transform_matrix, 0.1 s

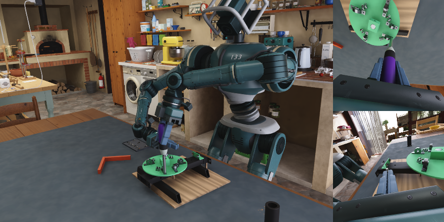R 363 -71 95, -26 95 -19, 97 26 0, 2. L 545 74 219, 34 -7 -94, 22 98 1, 29. Base. Camera 1094 800 584, -60 -75 -28, -77 63 -5
right matrix: -0.044 0.966 -0.255 0.363 0.181 0.259 0.949 -0.071 0.982 -0.005 -0.187 0.095; gripper: 0.002
left matrix: -0.914 0.221 0.339 0.545 0.209 0.975 -0.072 0.074 -0.346 0.005 -0.938 0.219; gripper: 0.029
base: 0.000 0.000 0.000

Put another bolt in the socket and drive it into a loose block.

right matrix: -0.044 0.966 -0.256 0.363 0.182 0.260 0.948 -0.071 0.982 -0.004 -0.187 0.095; gripper: 0.000
left matrix: -0.915 0.222 0.336 0.545 0.209 0.975 -0.076 0.074 -0.344 0.000 -0.939 0.212; gripper: 0.000
